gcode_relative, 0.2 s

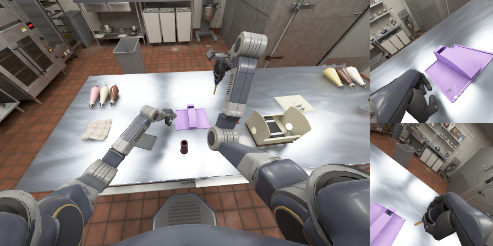R 621 -203 329, 14 0 -99, 99 0 14, 27, tips 15 28 123, 24 69 125, 6 71 125, -10 43 56, -21 42 51. L 586 43 42, -4 -18 -98, -96 28 -1, 3, tips 18 -34 107, 18 -61 108, 7 -44 75, -10 -40 66, -22 -39 59. Base. Camera 109 -6 672, 59 -4 -81, -7 -100 0

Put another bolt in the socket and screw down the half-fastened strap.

T1 G91 G1 X-0.3 Y-19.9 Z0.3 A0.0 B0.0 C0.0 S12.2
T2 G91 G1 X-2.6 Y-19.9 Z-5.6 A0.0 B-0.3 C-3.4 S2.9
